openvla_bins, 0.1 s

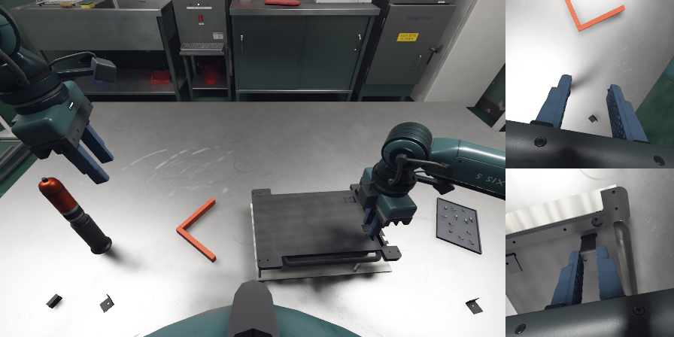R 257 121 522, 6 75 66, 6 65 -75, 16. L -249 -5 400, 17 68 72, 26 67 -69, 40. Base. Head 0 44. Camera 1322, 0 -72 -69

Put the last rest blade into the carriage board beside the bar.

128 129 127 128 128 128 1 128 128 128 128 128 128 93 128 128 128 128 128
